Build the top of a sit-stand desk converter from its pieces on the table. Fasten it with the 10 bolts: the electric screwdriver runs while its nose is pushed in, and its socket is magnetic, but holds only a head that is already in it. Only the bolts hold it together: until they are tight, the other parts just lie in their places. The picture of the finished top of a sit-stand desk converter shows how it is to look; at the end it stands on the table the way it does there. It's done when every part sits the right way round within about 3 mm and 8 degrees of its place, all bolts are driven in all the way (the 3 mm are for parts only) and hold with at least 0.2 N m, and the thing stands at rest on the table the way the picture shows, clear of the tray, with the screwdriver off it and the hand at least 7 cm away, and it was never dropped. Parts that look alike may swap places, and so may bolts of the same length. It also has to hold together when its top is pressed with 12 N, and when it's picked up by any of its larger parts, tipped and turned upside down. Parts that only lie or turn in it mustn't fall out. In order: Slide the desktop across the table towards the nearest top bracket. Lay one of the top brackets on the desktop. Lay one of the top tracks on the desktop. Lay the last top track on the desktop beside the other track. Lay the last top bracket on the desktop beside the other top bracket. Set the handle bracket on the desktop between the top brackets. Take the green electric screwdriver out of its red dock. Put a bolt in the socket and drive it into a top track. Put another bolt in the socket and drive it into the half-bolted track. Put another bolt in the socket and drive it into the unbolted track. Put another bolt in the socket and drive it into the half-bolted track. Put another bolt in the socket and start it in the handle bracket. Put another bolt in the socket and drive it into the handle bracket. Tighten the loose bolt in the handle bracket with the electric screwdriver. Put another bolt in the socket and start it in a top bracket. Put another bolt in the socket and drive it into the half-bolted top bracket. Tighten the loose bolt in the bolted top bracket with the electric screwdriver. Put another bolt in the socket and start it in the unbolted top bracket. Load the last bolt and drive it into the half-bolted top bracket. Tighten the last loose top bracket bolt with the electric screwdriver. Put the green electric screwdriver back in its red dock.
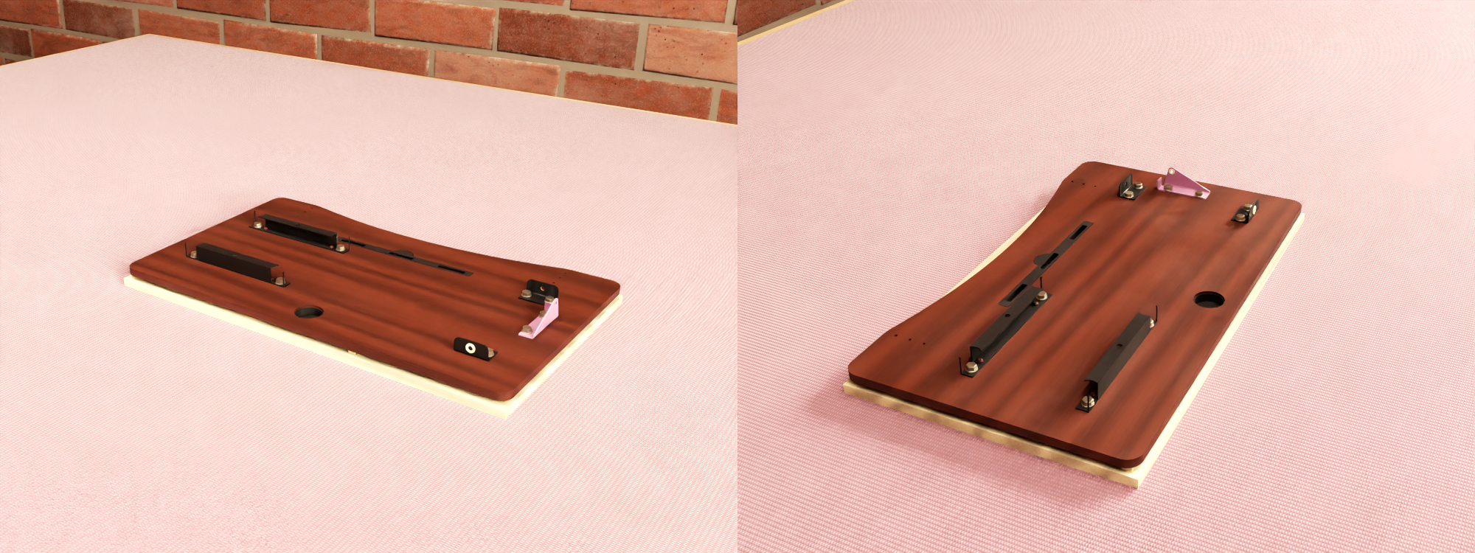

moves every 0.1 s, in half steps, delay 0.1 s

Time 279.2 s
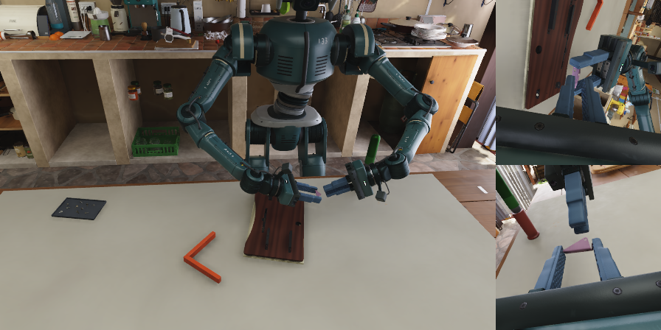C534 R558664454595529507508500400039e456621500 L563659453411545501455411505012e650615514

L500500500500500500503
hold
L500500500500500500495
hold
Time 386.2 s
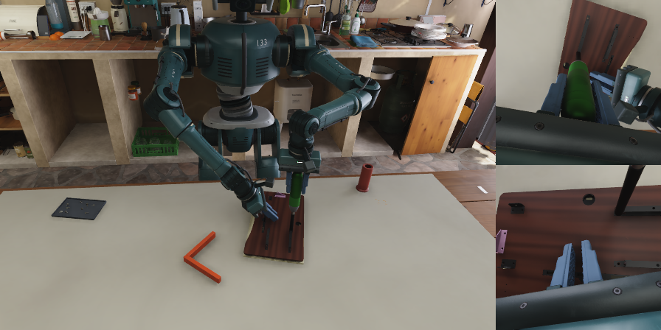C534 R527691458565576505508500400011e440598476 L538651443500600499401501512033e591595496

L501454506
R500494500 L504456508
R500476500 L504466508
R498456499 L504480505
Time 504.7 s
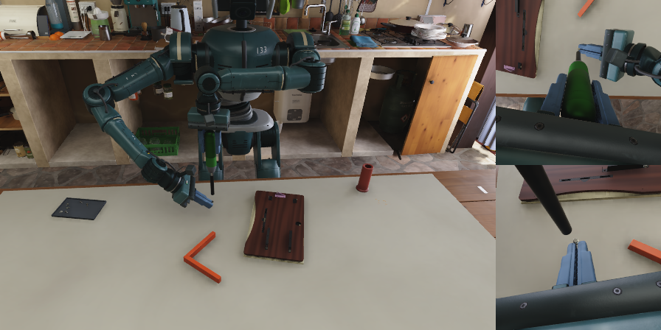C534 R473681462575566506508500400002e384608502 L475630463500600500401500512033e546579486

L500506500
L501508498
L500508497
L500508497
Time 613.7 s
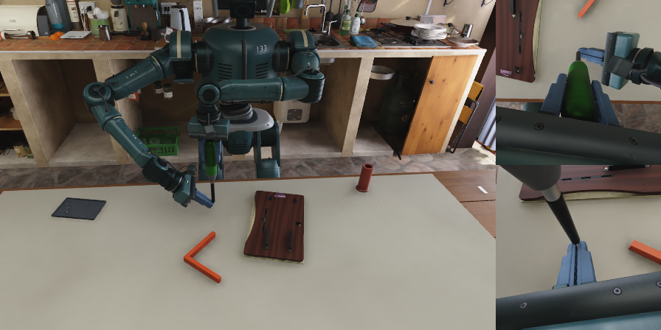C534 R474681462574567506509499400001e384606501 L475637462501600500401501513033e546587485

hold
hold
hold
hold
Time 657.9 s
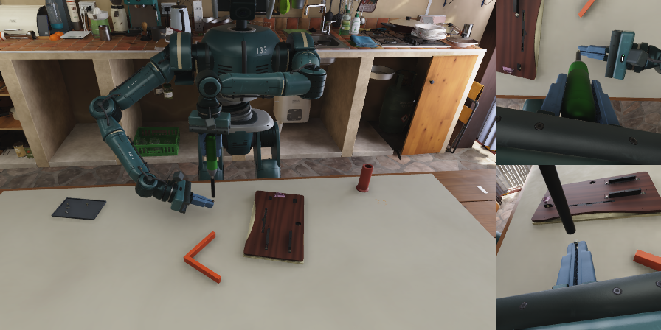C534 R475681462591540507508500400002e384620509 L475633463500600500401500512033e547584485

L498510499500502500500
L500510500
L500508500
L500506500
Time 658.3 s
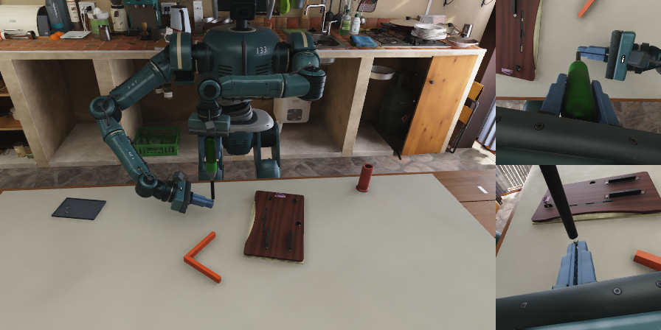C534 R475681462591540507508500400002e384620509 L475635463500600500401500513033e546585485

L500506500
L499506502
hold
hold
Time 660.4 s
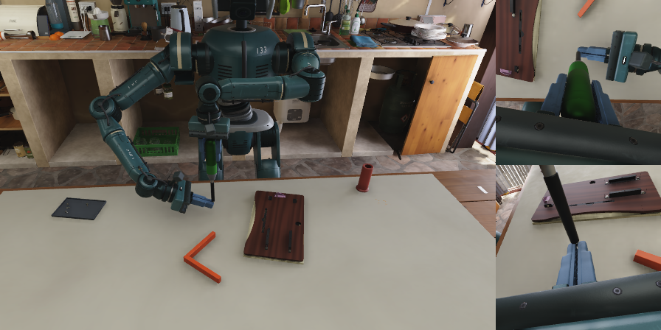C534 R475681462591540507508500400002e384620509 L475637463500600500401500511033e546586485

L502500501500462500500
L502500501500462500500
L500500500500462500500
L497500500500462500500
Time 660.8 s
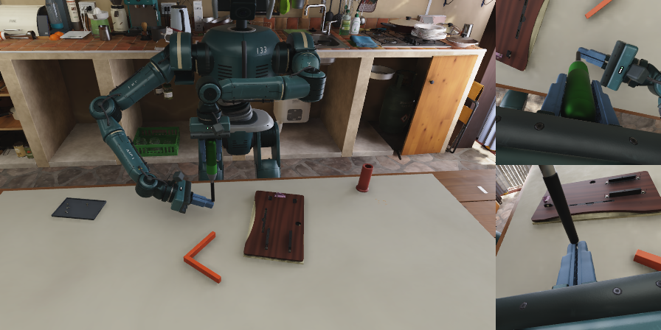C534 R475681462591540507508500400002e384620509 L475637463500600500402500482033e547586485

L497500498500462500500
L500500497500462500500
L501500498500462500500
L503500500500462500500
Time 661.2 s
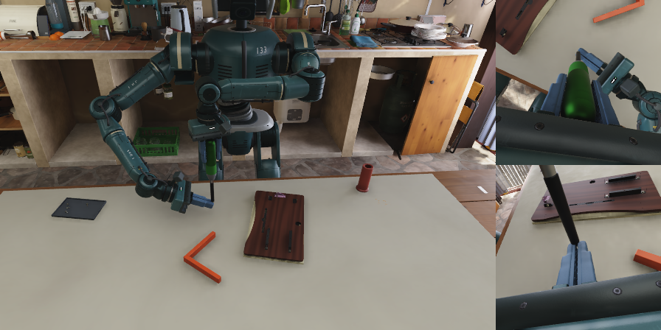C534 R475681462591540507508500400002e384620508 L475637462500600500411500455033e546586485

L502500501500462500500
L502500501500462500500
L500500503501462498500
L499500502501462498500
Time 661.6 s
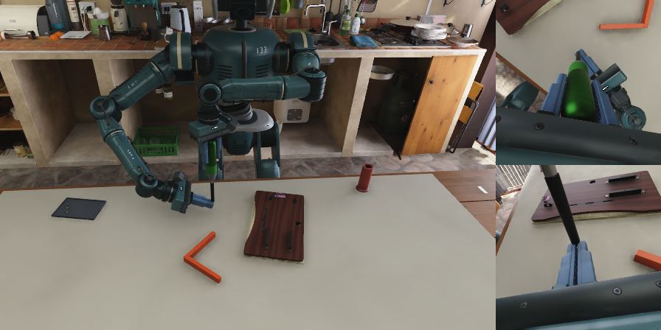C534 R475681462591540507508500400002e384620508 L475637463500600500425500434033e547586485

L499500502500462500500
L498500499500462500500
L500500500500462500500
L500500500
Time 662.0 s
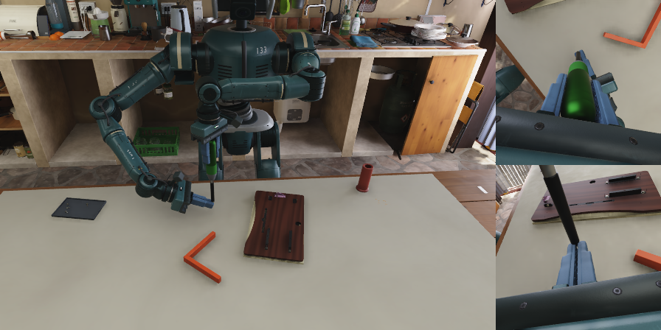C534 R475681462591540507508500400002e384620508 L475637463500600500447500415033e546586485

L500500500500526500500
L501500498500572500500
L500500500500592500500
L500500500500594500500
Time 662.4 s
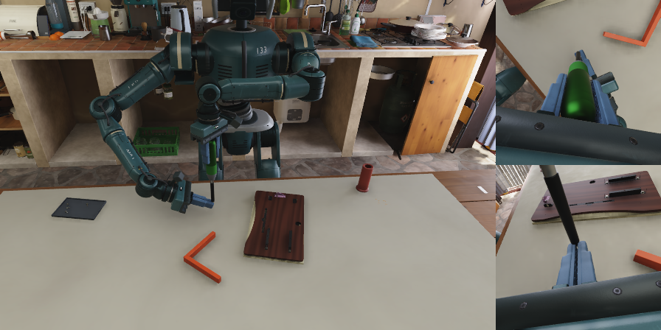C534 R475681462591540507508500400002e384620508 L475637462500600500435500424033e546586485

L500500500500594500500
L500500500499594502500
L500500500499596502500
L499500502500584500500
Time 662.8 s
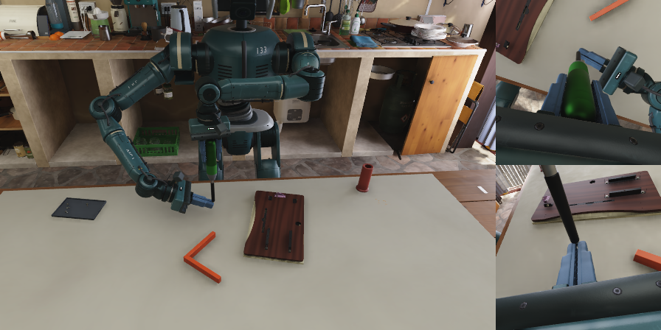C534 R475681462591540507508500400002e384620508 L475637462500600500400500493033e546586485

L499498502500538500500
L499500502500494500500
L500498500502484501500
hold
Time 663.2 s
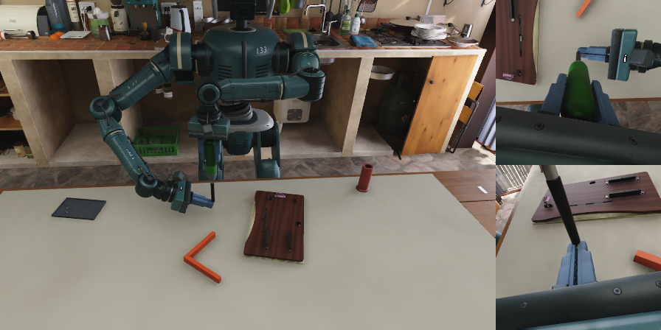C534 R475681462591540507508500400002e384620509 L475637463500600500401501514033e546586485

L500498500
hold
Le502488501
Re500494497
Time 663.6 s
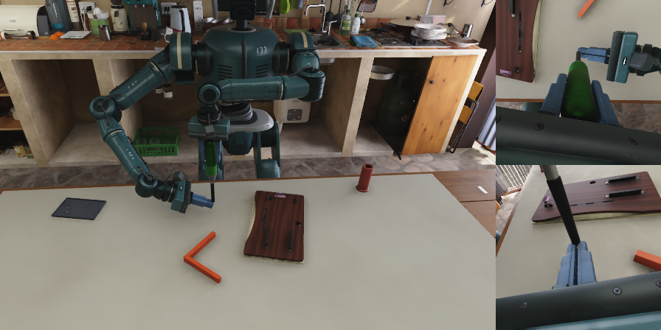C534 R475681462591540507508500400002e384620509 L475637462500600500401500513033e546586485

hold
hold
hold
hold
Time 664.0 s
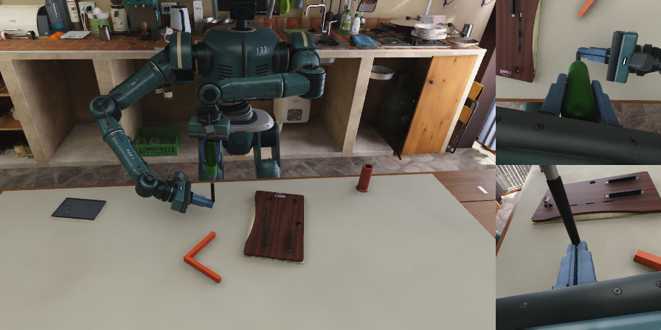C534 R475681462591540507508500400002e384620508 L475637462500600500401500513033e546584486

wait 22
R500500500500500500514
R500500500500500500510
hold
hold
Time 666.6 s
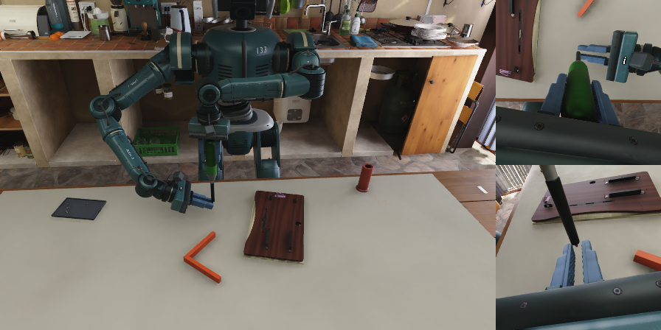C534 R475681462591540507508500400012e384620508 L475637463500600500401500513033e546584486

L502492501
L506478505
L525474513
L556486525
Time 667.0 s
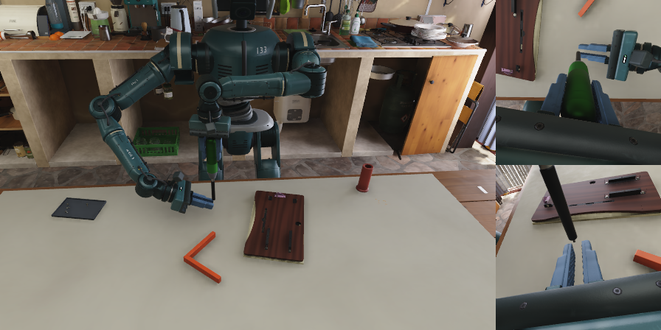C534 R475681462591540507508500400012e384620508 L476635463500600500401500513033e547583485

R500502500499500502500 L583502535
R500504500499500504500 L594508541
R517504500499500509500 L594508544
R555504503497500518500 L592508544
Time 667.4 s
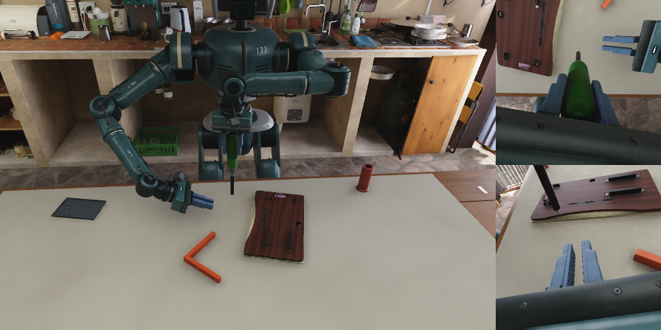C534 R475682462590542507508500400012e384619508 L493635471500600500401500513033e564582486

R588502504497500525500 L590510543
R602502502497500528500 L593510542
R603504501497500528500e577454415 L594508544
R602502502497500528500 L594508548
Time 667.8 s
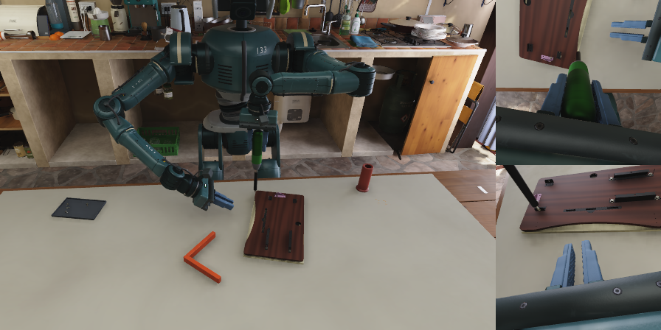C534 R494682463582557507508500400012e391616498 L513637480500600500401500513033e584584491

R598500504497500528500 L592510547
R595500509497500528500 L590510543
R579510507497502525500 L576514535
R552528503498502516500 L548526522
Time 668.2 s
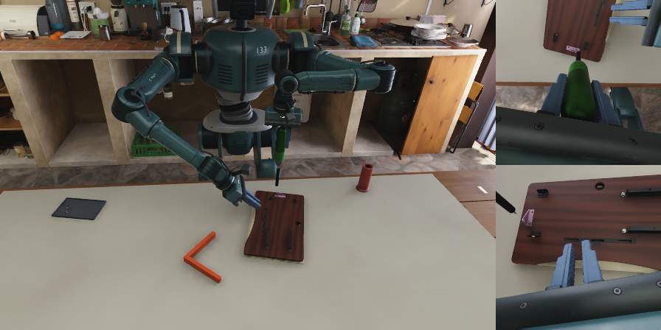C534 R515683464569572506509499400012e415601480 L532640489500600500401500513033e603585503

R529538501499500509500 L522530511
R510534500 L505518504
R504522501 L502506501
R502512501
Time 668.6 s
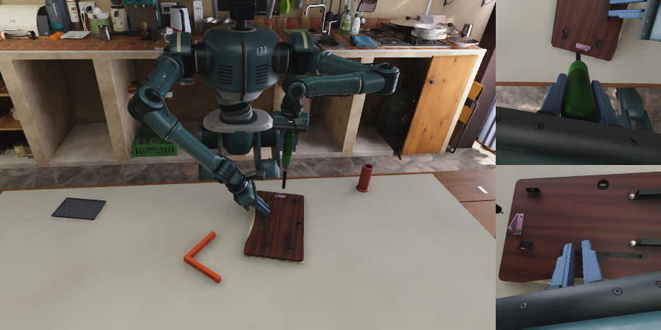C534 R520690464565576505509499400012e428599476 L536645491500600500401500513033e609588509

R499506502
hold
hold
R500500500
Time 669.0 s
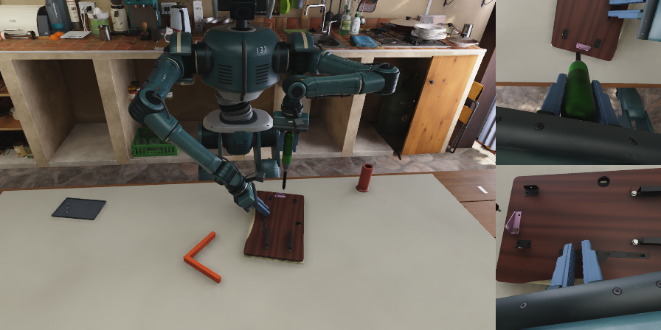C534 R520691464565576505509499400012e429601476 L536645491500600500401500513033e609589509

hold
hold
hold
hold
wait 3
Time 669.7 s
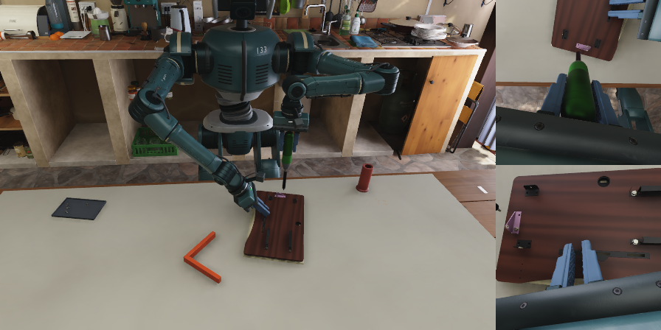C534 R520691464565576505509499400012e429601476 L536645491500600500401500513033e609589509

hold
hold
hold
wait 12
L500498497
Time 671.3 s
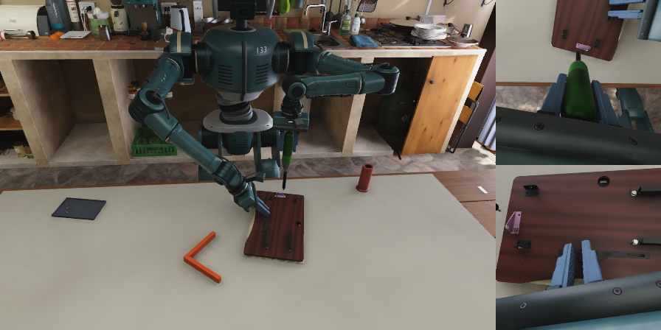C534 R520691464565576505509499400012e429601476 L536645491500600500401500513033e609589509

L500498493
L500500490
L500500490
L500500490498500499500
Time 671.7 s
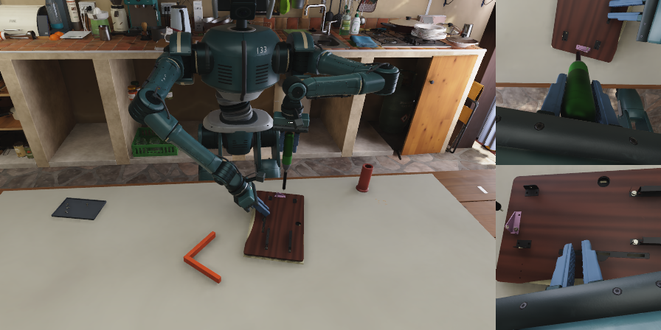C534 R520691464565576505509499400012e429601476 L537645490500600500401500513033e609589508

L500502490
L499504492
L497506493
L499506494
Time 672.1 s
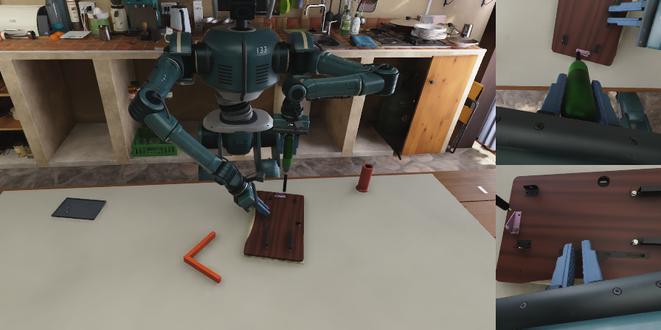C534 R520691464565576505509499400012e429601476 L536646488501600500401501513033e608589508

L501508498
L502510501
L502510501
L500506500
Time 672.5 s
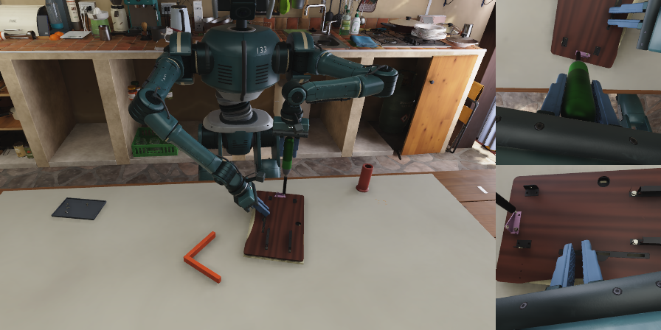C534 R520691464565576505509499400012e429601476 L536648487501600500401501513033e608590508

L500504500
L502502501
L502502501
L500502500
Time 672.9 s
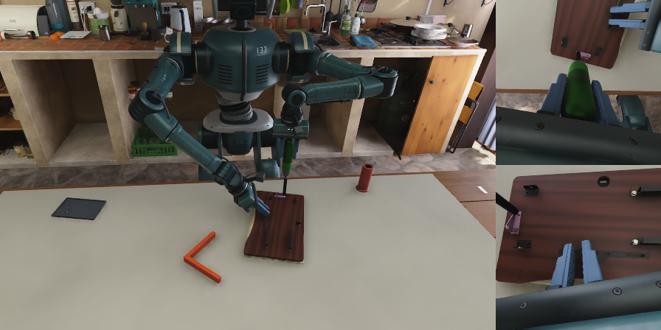C534 R520691464565576505509499400012e429601476 L537650487501600499401501513033e609591508

L500498500
hold
hold
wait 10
L497498500
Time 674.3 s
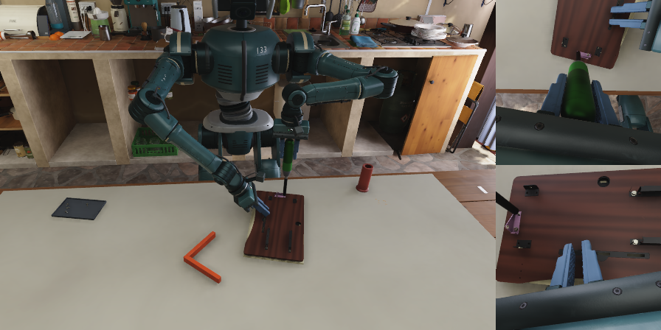C534 R520691464565576505509499400012e429601476 L537650487501600500401501513033e609591508

L496500499
L496502499
L498502499
L501502498
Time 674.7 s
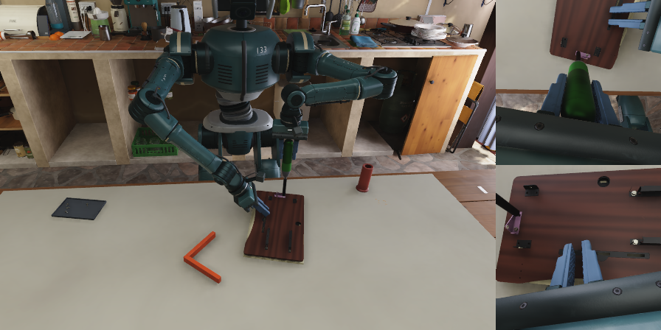C534 R520691464565576505509499400012e429601476 L536650487501600500401501513033e608591507

L504500498
L504500501
L502502504
L501502506
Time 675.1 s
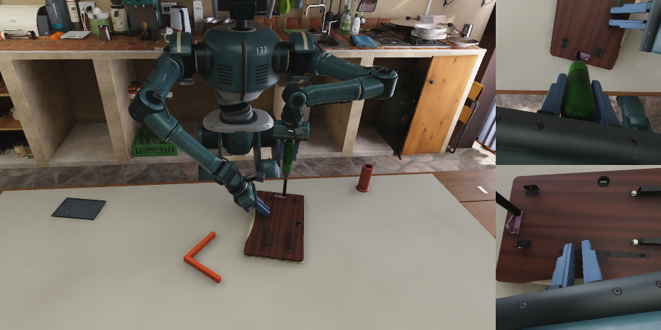C534 R520691464565576505509499400012e429601476 L537651487500600500401500513033e609592508

L499502504500500500500
L498502503
L496502499
hold
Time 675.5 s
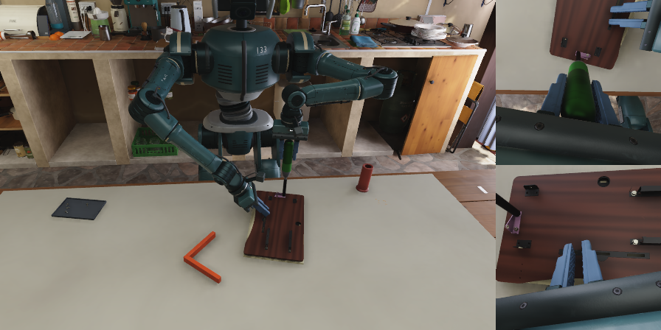C534 R520691464565576505509499400012e429601476 L536651488501600499401501513033e608592508

L500500497
hold
L501500498
hold
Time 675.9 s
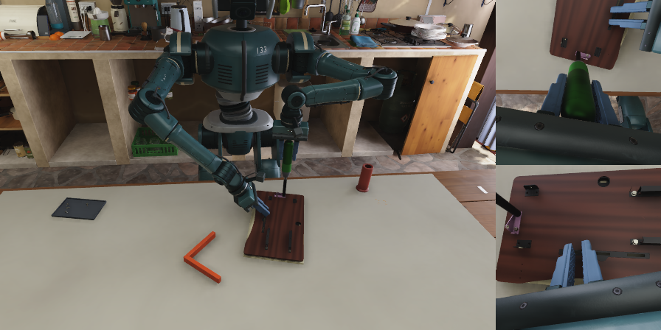C534 R520691464565576505509499400012e429601476 L536651487501600500401501513033e608592508

hold
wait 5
Le499566509
hold
L502502501
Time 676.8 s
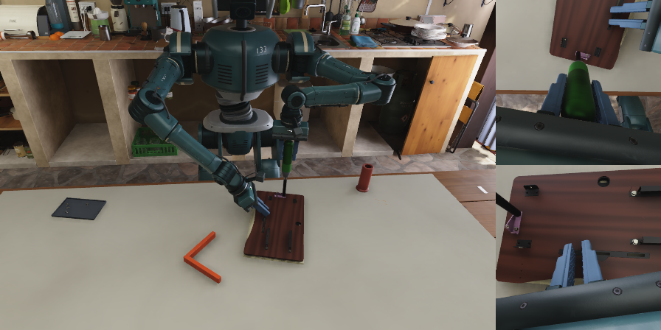C534 R520691464565576505509499400012e429601476 L536651487501600500401501513033e608597508

hold
hold
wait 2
L500504500
L500506500
